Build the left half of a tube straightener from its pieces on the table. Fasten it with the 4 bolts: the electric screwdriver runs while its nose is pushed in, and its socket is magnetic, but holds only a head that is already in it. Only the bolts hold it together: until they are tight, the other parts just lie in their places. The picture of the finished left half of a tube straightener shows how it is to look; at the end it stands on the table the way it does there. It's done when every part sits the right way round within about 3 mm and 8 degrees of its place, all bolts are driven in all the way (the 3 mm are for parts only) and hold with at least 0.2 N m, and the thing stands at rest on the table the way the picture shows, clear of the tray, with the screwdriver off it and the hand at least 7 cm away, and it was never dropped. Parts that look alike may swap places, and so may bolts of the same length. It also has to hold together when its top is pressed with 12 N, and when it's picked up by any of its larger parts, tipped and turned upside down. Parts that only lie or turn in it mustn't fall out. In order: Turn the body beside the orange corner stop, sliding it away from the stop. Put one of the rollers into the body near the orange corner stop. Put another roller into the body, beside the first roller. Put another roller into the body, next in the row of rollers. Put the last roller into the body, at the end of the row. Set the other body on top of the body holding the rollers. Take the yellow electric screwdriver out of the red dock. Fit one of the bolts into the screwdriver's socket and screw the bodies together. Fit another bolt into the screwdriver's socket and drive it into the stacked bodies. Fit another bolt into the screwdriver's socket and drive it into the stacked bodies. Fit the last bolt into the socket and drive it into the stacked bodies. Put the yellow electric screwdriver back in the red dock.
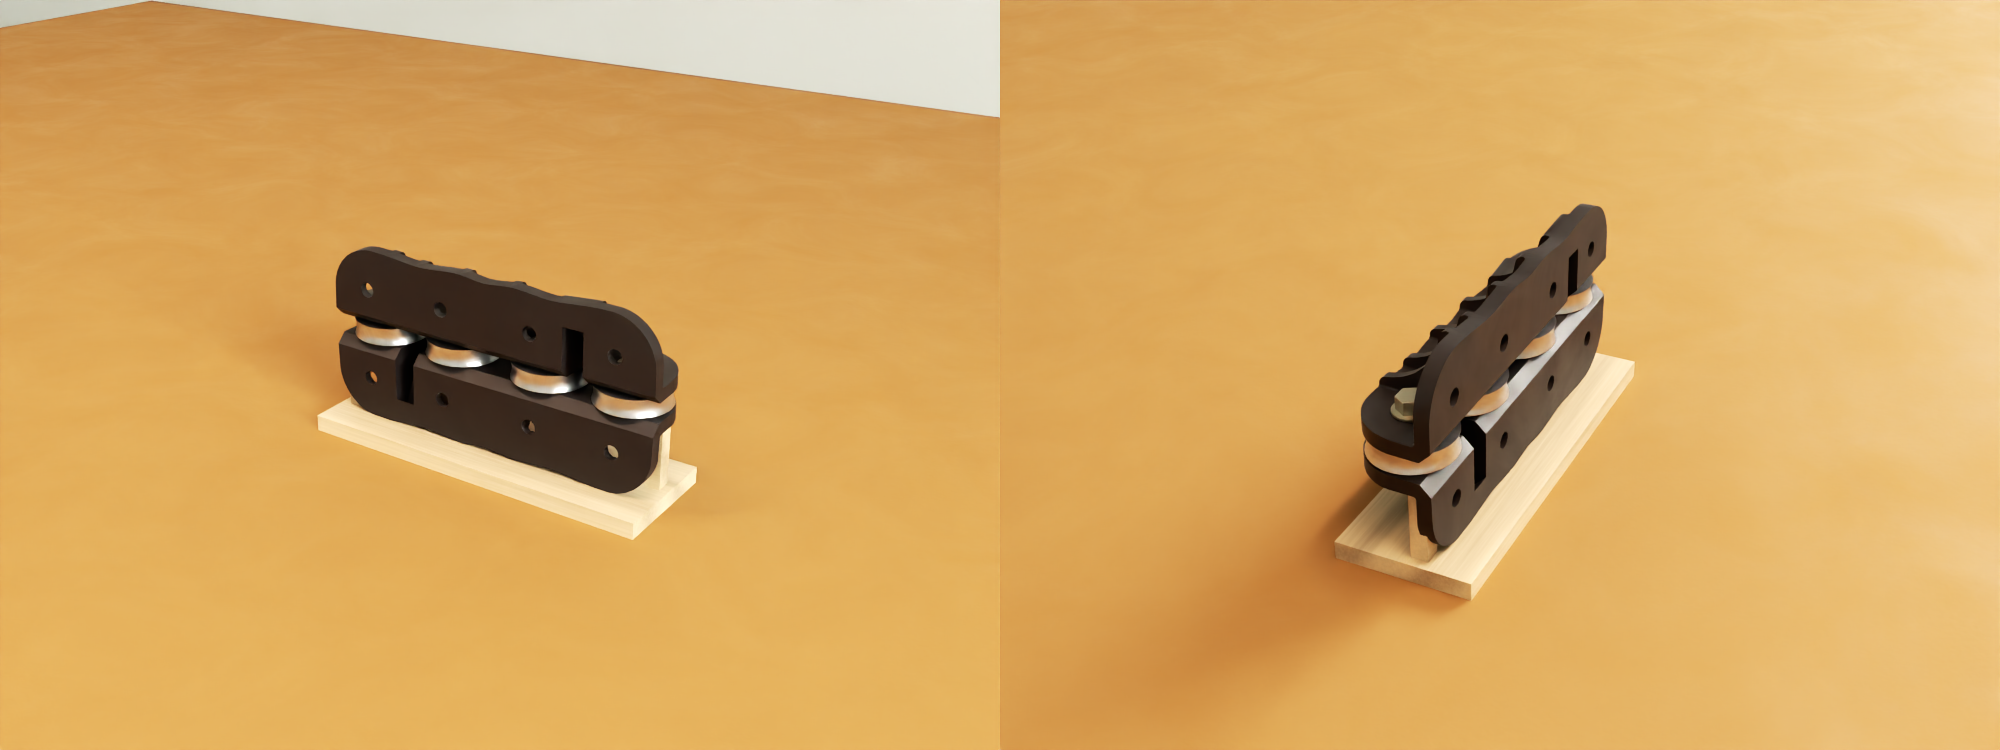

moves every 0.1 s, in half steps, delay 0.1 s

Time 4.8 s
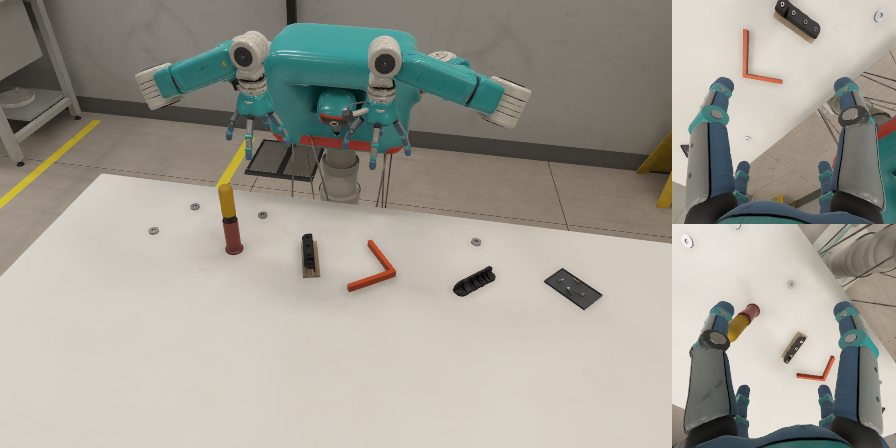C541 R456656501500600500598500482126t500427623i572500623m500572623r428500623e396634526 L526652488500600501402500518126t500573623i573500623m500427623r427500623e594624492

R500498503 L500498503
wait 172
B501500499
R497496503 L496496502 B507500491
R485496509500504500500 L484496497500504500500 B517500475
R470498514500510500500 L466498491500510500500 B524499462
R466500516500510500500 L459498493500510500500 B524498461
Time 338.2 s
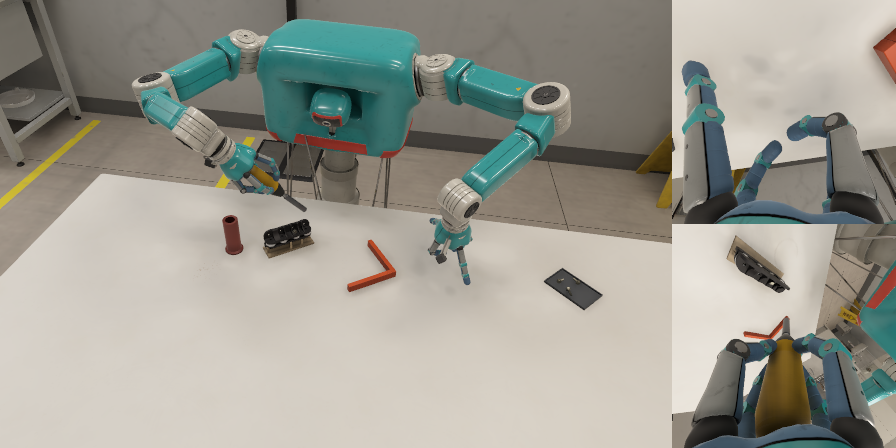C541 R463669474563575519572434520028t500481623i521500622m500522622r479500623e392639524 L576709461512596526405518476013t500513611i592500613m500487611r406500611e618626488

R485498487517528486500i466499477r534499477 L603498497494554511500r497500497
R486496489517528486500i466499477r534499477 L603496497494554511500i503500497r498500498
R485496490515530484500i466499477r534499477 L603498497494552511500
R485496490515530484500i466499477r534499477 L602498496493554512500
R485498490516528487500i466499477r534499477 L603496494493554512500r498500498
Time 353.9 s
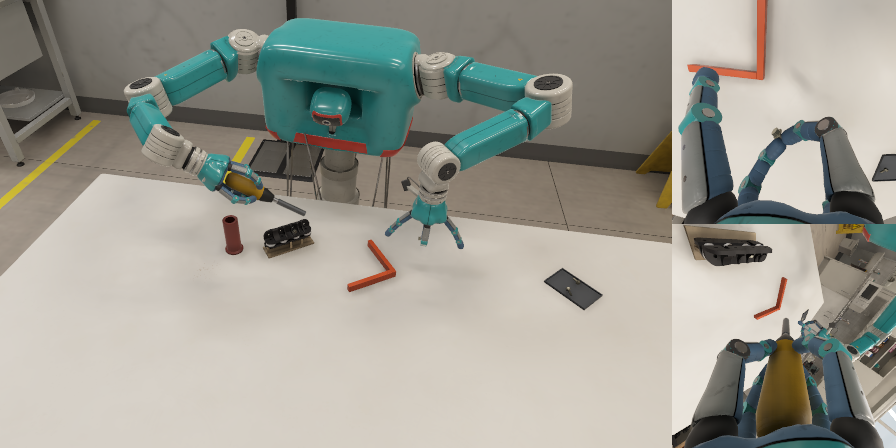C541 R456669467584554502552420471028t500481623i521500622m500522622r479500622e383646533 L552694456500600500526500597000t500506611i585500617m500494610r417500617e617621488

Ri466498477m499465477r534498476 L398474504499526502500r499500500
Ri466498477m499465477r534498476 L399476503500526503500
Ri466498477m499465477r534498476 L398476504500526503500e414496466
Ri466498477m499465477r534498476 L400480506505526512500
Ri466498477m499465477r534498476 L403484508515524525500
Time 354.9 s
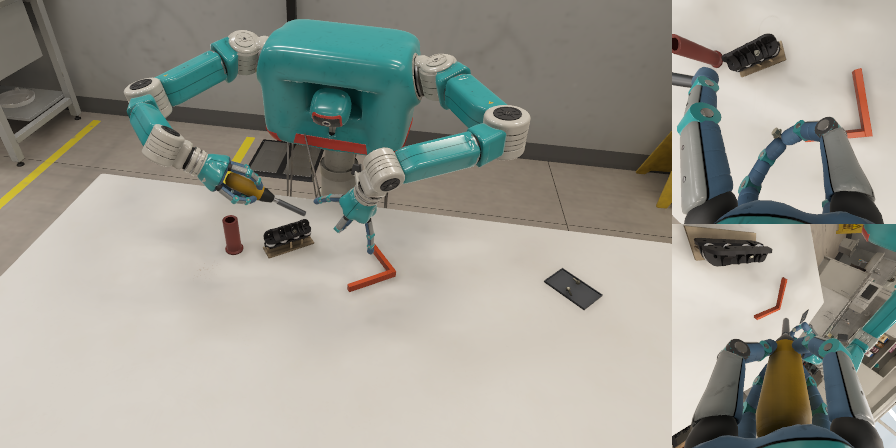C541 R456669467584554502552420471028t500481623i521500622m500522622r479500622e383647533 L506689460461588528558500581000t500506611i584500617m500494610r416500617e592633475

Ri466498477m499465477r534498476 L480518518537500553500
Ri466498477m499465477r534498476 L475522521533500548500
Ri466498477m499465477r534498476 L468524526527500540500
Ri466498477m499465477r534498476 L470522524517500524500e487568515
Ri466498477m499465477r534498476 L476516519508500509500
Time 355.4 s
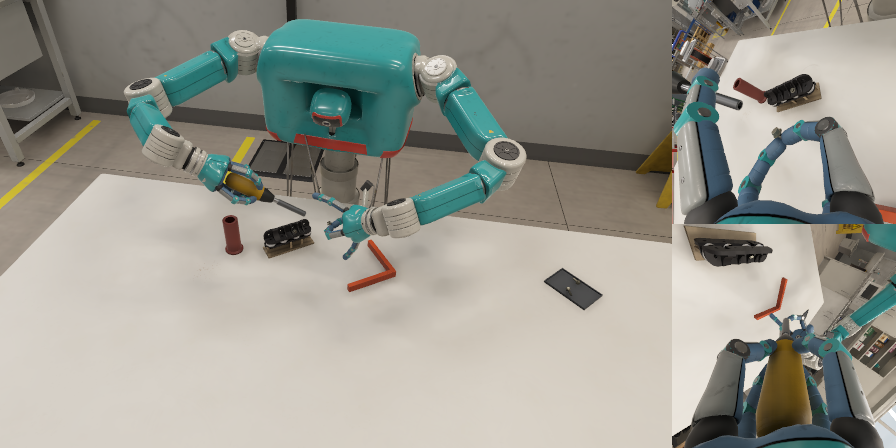C541 R456669467584554502552420471028t500481623i521500622m500522622r479500622e383647533 L499694465430552550558500581000t500506611i584500617m500494610r416500617e596656479

Ri466498477m499465477r534498476 L486508511
Ri466498477m499465477r534498476
Ri466498477m499465477r534498476
Ri466498477m499465477r534498476 L500496503
Ri466498477m499465477r534498476
Ri466498477m499465477r534498476
Ri466498477m499465477r534498476
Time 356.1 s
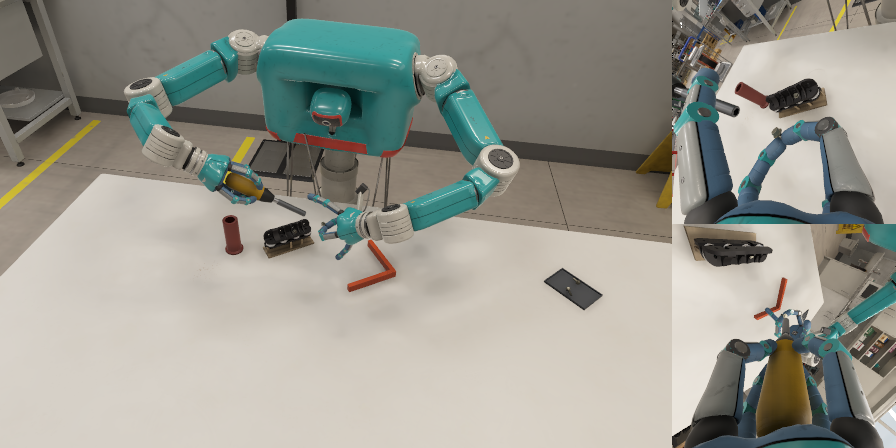C541 R456669467584554502552420471028t500481623i521500622m500522622r479500622e383647533 L496696467430550551558500581000t500506611i584500617m500494610r416500617e594661480

Ri466498477m499465477r534498476
Ri466498477m499465477r534498476
Ri466498477m499465477r534498476
Ri466498477m499465477r534498476
Ri466498477m499465477r534498476 Lm500503498
Ri466498477m499465477r534498476
Ri466498477m499465477r534498476
Ri466498477m499465477r534498476
Ri466498477m499465477r534498476
Ri466498477m499465477r534498476
Ri466498478m499465477r534498476
Ri466498478m499465477r534498476
Ri466498477m499465477r534498476
Ri466498477m499465477r534498476
Ri466498477m499465477r534498476
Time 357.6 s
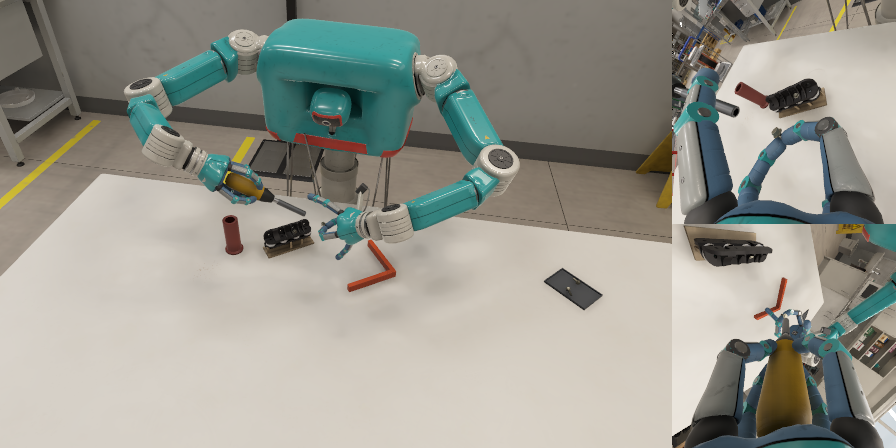C541 R456669467584554502552420471028t500481623i521500622m500522622r479500622e383647533 L496696467430550551558500581000t500506611i584500617m500494610r416500617e594661480

Ri466498477m499465477r534498476
Ri466498477m499465477r534498476
Ri466498478m499465477r534498476
Ri466498478m499465477r534498476 Lt500498498
Ri466498477m499465477r534498476
Ri466498477m499465477r534498476
Ri466498477m499465477r534498476
Ri466498478m499465477r534498476
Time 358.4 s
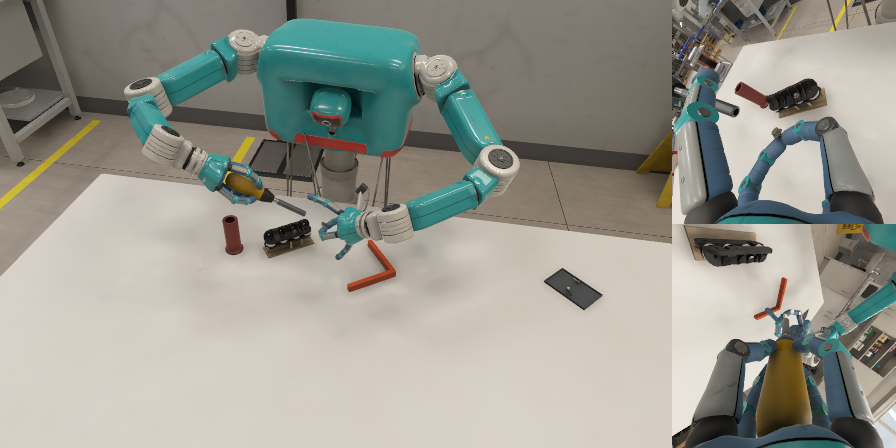C541 R456669467584554502552420471028t500481623i521500622m500522622r479500622e383647533 L496696467430550551558500581000t500506611i584500617m500494610r416500617e594661480

Ri466498478m499465477r534498476
Ri466498477m499465477r534498476
Ri466498477m499465477r534498476
Ri466498477m499465477r534498476
Ri466498478m499465477r534498476
Ri466498478m499465477r534498476
Ri466498477m499465477r534498476
Ri466498477m499465477r534498476
Ri466498477m499465477r534498476
Ri466498478m499465477r534498476
Ri466498478m499465477r534498476
Ri466498477m499465477r534498476 Lm500503499
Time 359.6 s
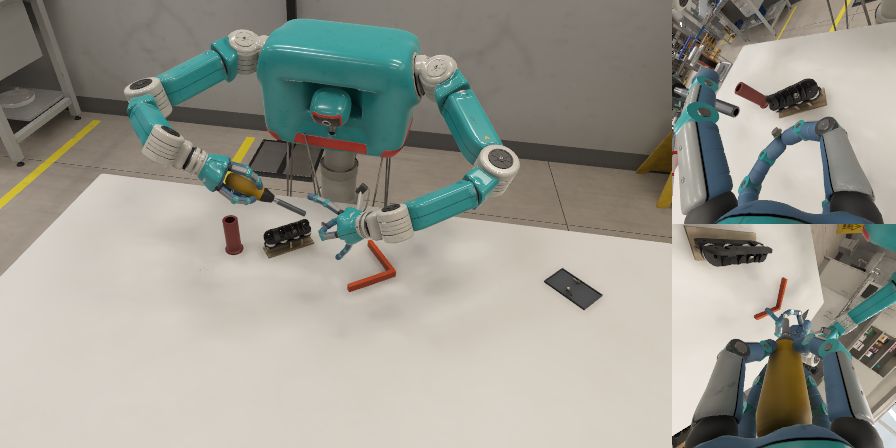C541 R456669467584554502552420471028t500481623i521500622m500522622r479500622e383647533 L496696467430550551558500581000t500506611i584500617m500494610r416500617e594661480

Ri466498477m499465477r534498476
Ri466498477m499465477r534498476
Ri466498478m499465477r534498476 Lm500503498
Ri466498478m499465477r534498476
Ri466498477m499465477r534498476
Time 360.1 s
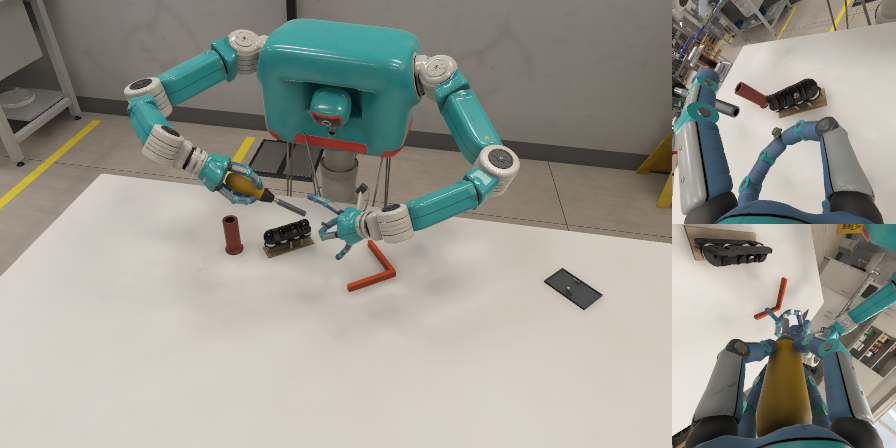C541 R456669467584554502552420471028t500481623i521500622m500522622r479500622e383647533 L496696467430550551558500581000t500506611i584500617m500494611r416500617e594661480

Ri466498477m499465477r534498476
Ri466498477m499465477r534498476
Ri466498478m499465477r534498476
Ri466498478m499465477r534498476
Ri466498477m499465477r534498476
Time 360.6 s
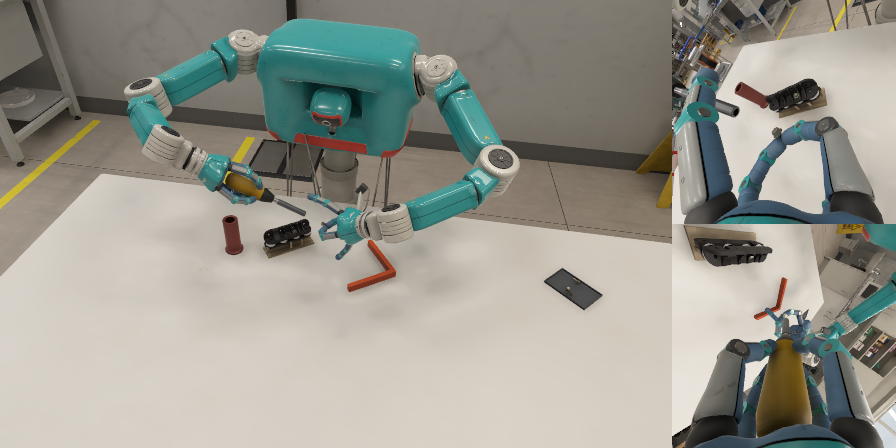C541 R456669467584554502552420471028t500481623i521500622m500522622r479500622e383647533 L496696467430550551558500581000t500506611i584500617m500494611r416500617e594661480

Ri466498477m499465477r534498476
Ri466498477m499465477r534498476
Ri466498478m499465477r534498476
Ri466498478m499465477r534498476
Ri466498477m499465477r534498476
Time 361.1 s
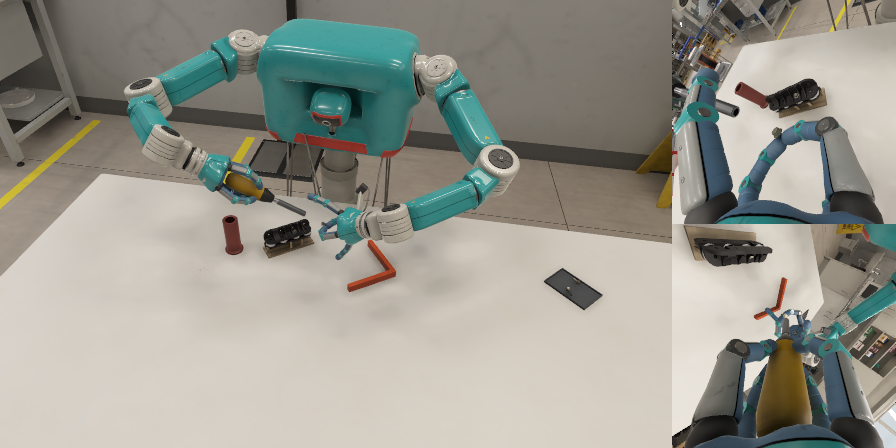C541 R456669467584554502552420471028t500481623i521500622m500522622r479500622e383647533 L496696467430550551558500581000t500506611i584500617m500494611r416500617e594661480

Ri466498477m499465477r534498476
Ri466498477m499465477r534498476
Ri466498478m499465477r534498476
Ri466498478m499465477r534498476
Ri466498477m499465477r534498476
